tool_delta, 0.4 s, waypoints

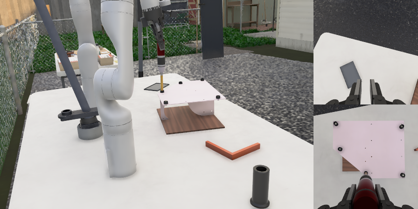R 5 173 1294, 19 98 2, 12 0 -99, 32. L 11 129 1749, 35 91 23, 56 0 -83, 14. Camera 510, -2 32 95, 100 6 0

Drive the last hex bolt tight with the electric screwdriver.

R501530481502501493490 L500500500
